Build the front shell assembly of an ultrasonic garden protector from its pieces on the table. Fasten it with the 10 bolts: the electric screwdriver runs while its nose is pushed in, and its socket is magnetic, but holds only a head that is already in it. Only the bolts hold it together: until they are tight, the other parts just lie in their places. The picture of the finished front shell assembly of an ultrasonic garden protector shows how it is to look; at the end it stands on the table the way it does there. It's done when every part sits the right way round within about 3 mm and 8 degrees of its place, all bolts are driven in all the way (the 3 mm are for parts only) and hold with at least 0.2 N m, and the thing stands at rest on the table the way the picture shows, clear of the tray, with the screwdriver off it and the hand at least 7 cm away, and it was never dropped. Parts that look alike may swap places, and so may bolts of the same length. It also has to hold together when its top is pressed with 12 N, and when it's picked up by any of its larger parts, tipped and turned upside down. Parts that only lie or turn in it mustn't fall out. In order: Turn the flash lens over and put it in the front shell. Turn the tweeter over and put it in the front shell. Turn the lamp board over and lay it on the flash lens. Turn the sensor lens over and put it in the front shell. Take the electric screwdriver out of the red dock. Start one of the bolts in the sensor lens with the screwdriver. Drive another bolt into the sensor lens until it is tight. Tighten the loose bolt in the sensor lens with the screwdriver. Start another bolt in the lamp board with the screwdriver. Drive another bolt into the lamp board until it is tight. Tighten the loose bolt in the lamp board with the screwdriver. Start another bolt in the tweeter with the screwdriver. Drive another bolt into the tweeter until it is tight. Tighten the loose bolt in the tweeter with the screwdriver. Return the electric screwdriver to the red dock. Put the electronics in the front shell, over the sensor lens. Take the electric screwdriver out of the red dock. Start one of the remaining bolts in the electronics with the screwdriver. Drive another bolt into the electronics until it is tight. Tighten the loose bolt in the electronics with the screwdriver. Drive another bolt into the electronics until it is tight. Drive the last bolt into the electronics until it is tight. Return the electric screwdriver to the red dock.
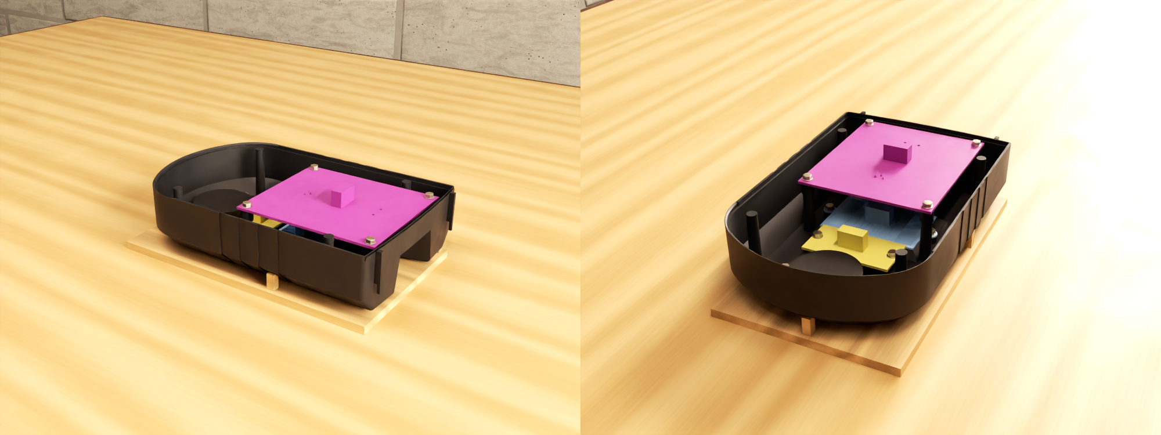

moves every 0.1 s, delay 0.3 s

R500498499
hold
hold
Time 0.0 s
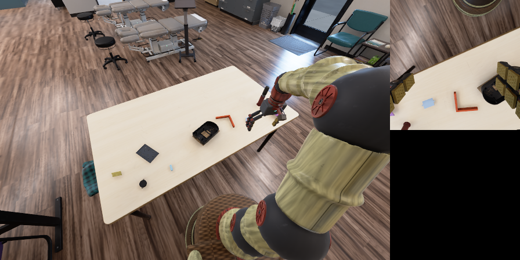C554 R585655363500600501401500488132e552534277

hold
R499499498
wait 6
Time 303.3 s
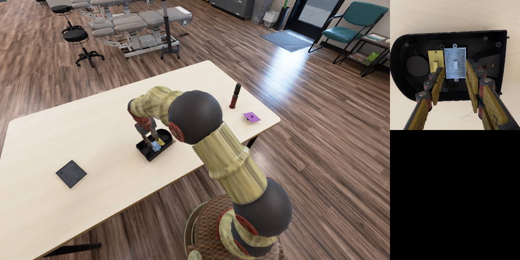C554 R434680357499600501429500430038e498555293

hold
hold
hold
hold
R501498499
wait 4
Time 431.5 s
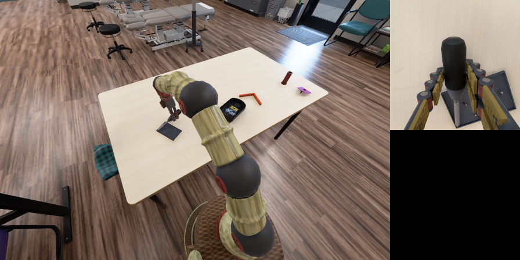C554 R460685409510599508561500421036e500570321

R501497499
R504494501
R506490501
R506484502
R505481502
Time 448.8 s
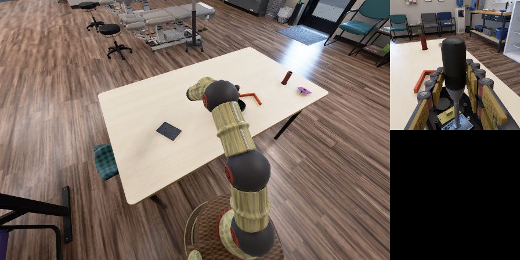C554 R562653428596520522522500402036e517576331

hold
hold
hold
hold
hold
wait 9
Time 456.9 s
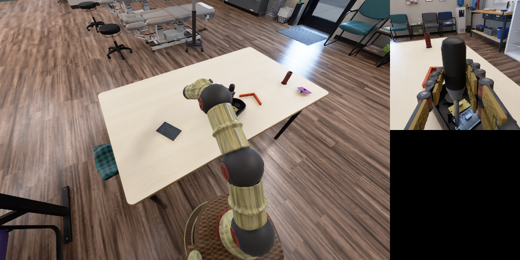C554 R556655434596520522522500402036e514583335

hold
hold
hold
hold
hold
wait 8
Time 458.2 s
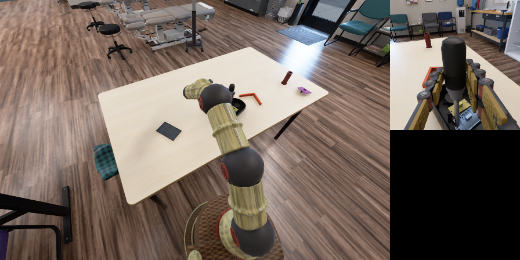C554 R556655434596520522522500402036e514583335

hold
hold
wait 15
R501496499
R501493499
R503490497
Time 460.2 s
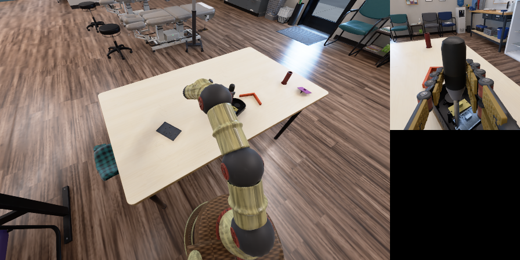C554 R556655434596520522522500402036e514583335

R506489492
R509491488
R511495485
R511498485
R509501489
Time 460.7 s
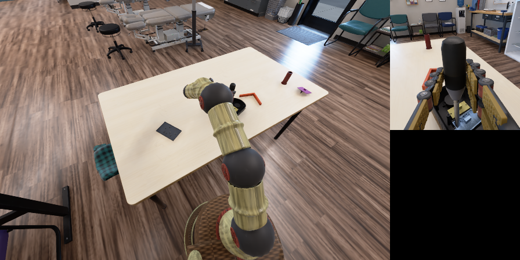C554 R557653433596520522522500403036e515580334

R505502494
R502505497
R501504498
R502502499
R502499500
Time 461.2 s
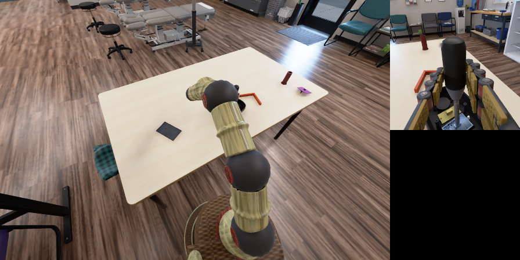C554 R561653428596520522522500402036e517576331

R503498501
hold
R502498500
R501497499
R501494499
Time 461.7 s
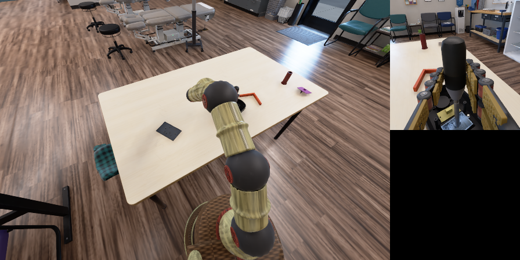C554 R561655428596520522522500402036e517577332

R501491499
R501490499
R501492499
hold
hold
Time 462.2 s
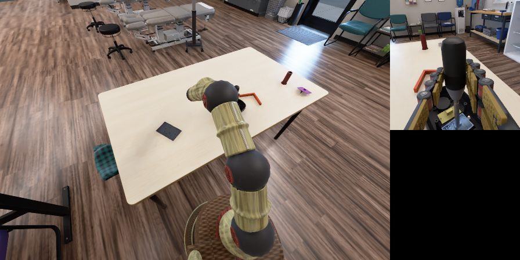C554 R561653428596520522522500402036e517577332

hold
hold
hold
hold
hold
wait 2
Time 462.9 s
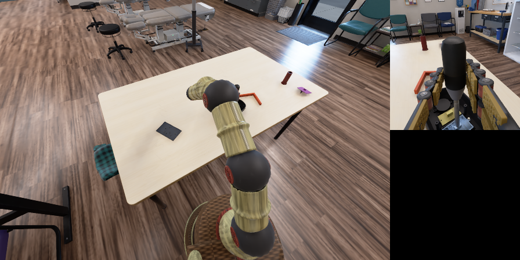C554 R561652428596520522522500402036e517576331

hold
hold
hold
hold
hold
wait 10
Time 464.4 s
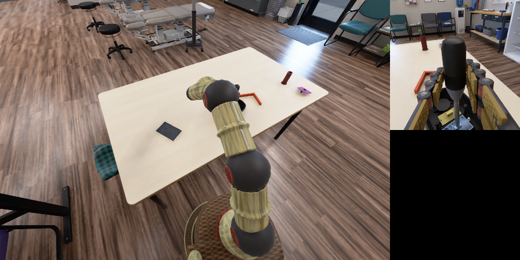C554 R561652428596520522522500402036e517576331

hold
hold
hold
hold
hold
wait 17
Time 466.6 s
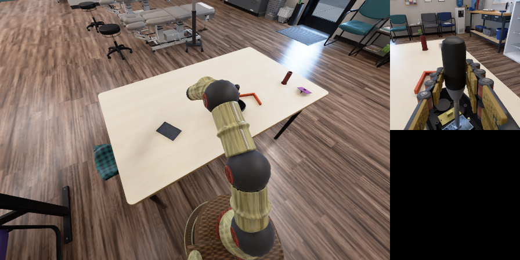C554 R561652428596520522522500402036e517576331

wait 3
R500498499
R498498502
R496498505
R493497509
R491498511
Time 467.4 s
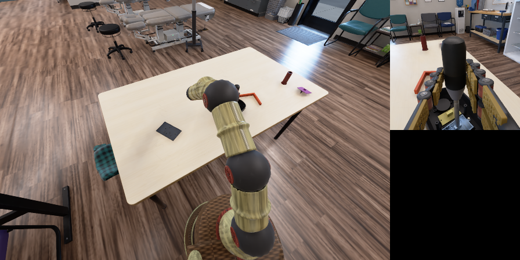C554 R561652428596520522522500402036e517576331

R490499510
R492502508
R496504504
R500505501
R501505499
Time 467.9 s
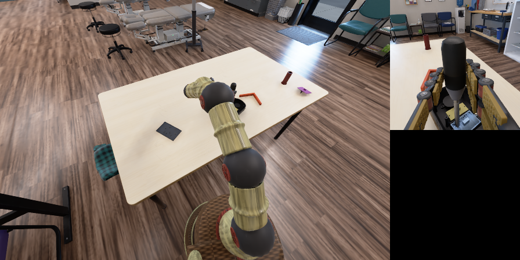C554 R557652433596520521522500402036e515580334

R501503499
hold
hold
hold
hold
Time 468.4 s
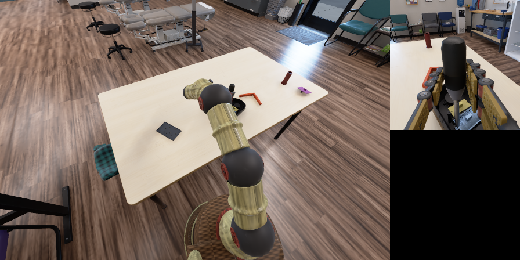C554 R556655434596520522522500402036e514583335

hold
hold
hold
hold
hold
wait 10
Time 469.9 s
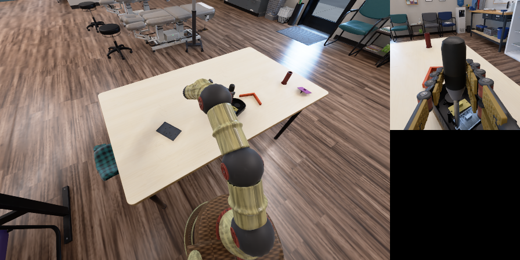C554 R556655434596520522522500402036e514583335

hold
hold
hold
hold
hold
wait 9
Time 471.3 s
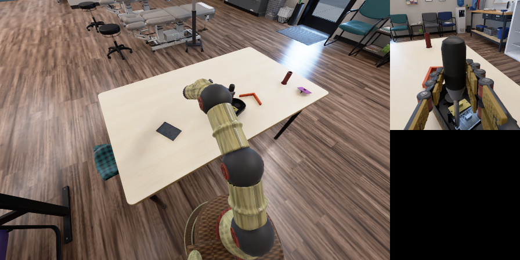C554 R556655434596520522522500402036e514583335

hold
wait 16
R501495499
R502491499
R504489495
R507490491
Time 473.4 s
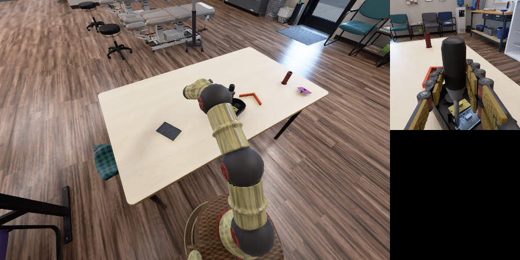C554 R556655434596520522522500402036e514583335

R510493487
R511496485
R510499486
R507502489
R504503495
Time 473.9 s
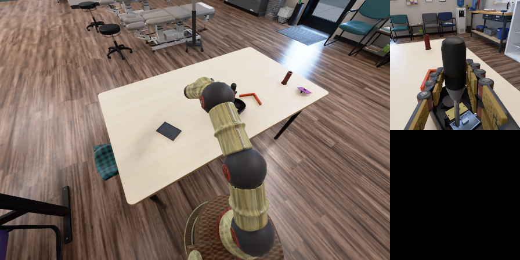C554 R558652432596520522522500403036e516579333

R502505498
hold
R502500500
R503498500
R503498500
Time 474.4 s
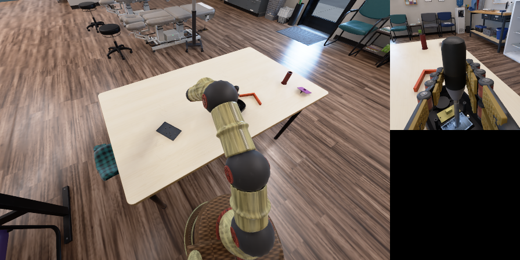C554 R561654428596520522522500402036e517577332

R502498500
hold
R501495499
R501492498
R501490498
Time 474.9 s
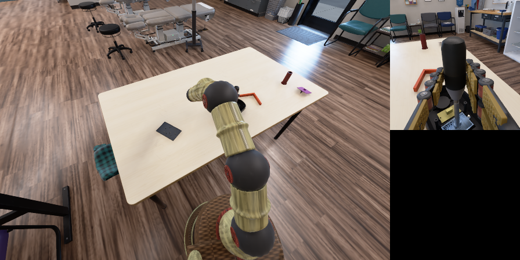C554 R561655428596520522522500402036e517578332

R501491499
hold
hold
R501497499
hold
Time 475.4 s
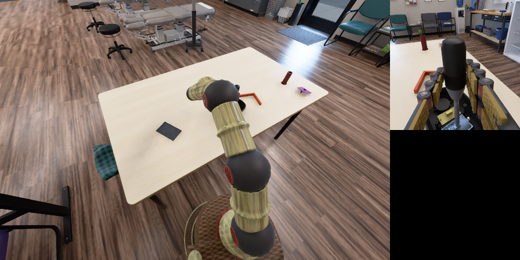C554 R561652428596520522522500402036e517576331

hold
hold
hold
hold
R501498499
hold
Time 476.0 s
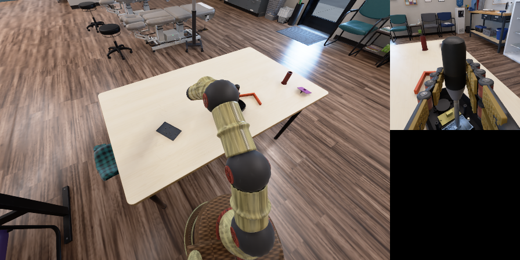C554 R561652428596520522522500402036e517576331

hold
hold
hold
hold
hold
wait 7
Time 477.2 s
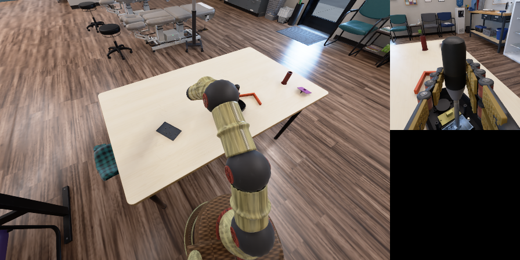C554 R561652428596520522522500402036e517576331

hold
hold
hold
hold
hold
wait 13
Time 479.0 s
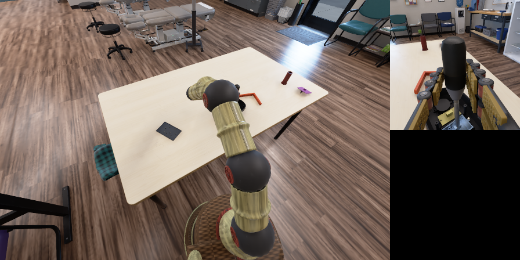C554 R561652428596520522522500402036e517576331

hold
hold
hold
hold
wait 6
R500498500
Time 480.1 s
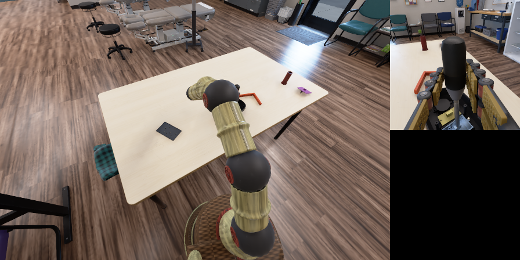C554 R561652428596520522522500402036e517576331

R498498502
R495498505
R492498509
R490499511
R491500511
R494502508
R497504504
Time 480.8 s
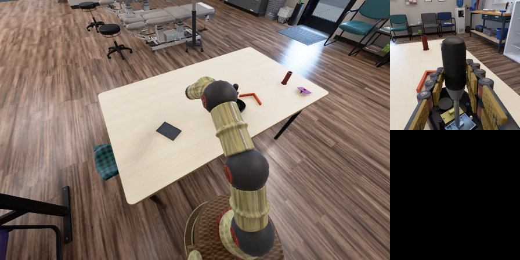C554 R559652431596520522522500402036e516578333

R500506500
R501505499
R501502499
hold
hold
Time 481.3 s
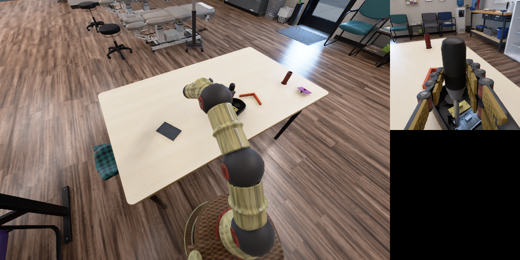C554 R556654434596520522522500402036e514582335

hold
hold
hold
hold
hold
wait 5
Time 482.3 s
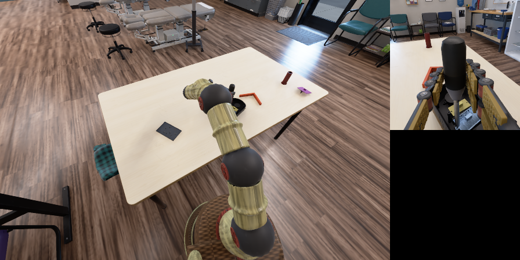C554 R556655434596520522522500402036e514583335

hold
hold
hold
hold
hold
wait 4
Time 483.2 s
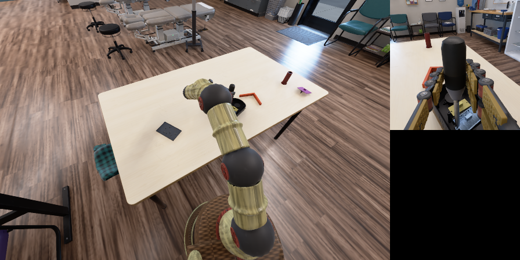C554 R556655434596520522522500402036e514583335

hold
hold
hold
hold
hold
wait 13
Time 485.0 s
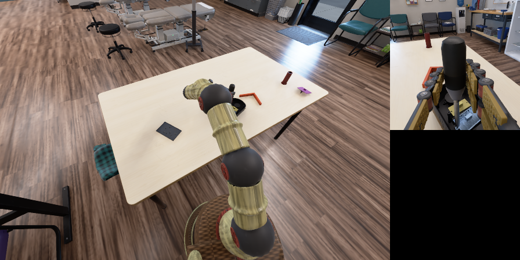C554 R556655434596520522522500402036e514583335

hold
hold
hold
hold
hold
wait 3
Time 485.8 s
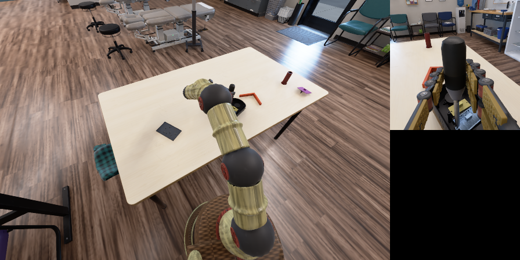C554 R556655434596520522522500402036e514583335

hold
R501496499
R501493499
R503490497
R505490493
R508492489
R510495485
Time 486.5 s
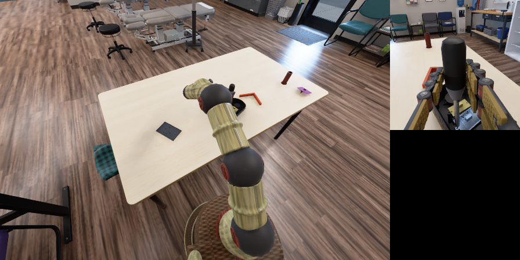C554 R556655434596520522522500402036e514582335

R511497485
R509500487
R506502492
R503504496
R502504499
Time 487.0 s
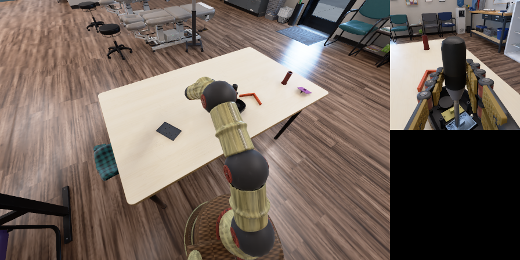C554 R559652429596520522522500403036e516577332

R502501501
R503499501
hold
R502498500
R502498500
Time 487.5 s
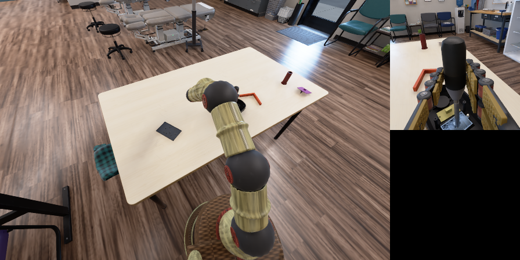C554 R561655428596520522522500402036e517577332

R502497500
R501495499
R500492498
R500490498
R501491499
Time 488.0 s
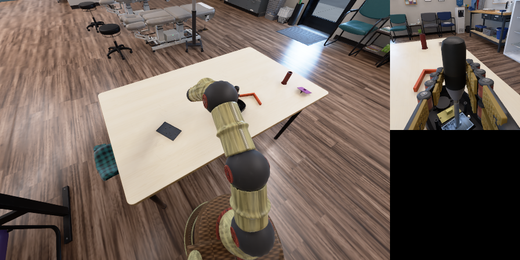C554 R562655428596520522522500402036e517578332

hold
hold
hold
hold
hold
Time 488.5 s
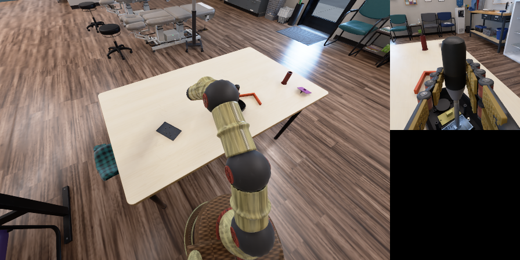C554 R562652428596520522522500402036e517576331

hold
hold
hold
hold
hold
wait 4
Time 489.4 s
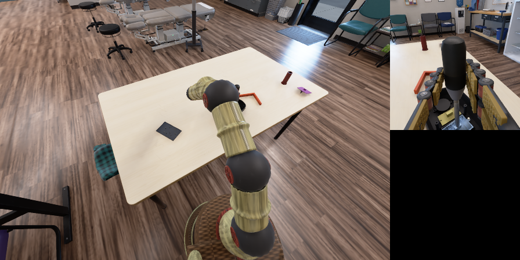C554 R562652428596520522522500402036e517576331

hold
hold
hold
hold
hold
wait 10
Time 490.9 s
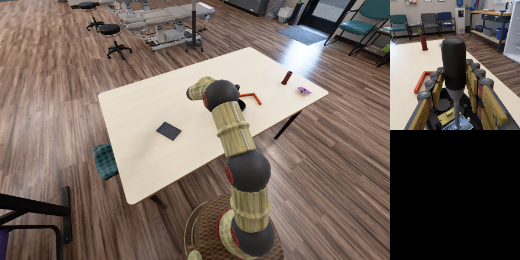C554 R562652428596520522522500402036e517576331

hold
hold
hold
hold
hold
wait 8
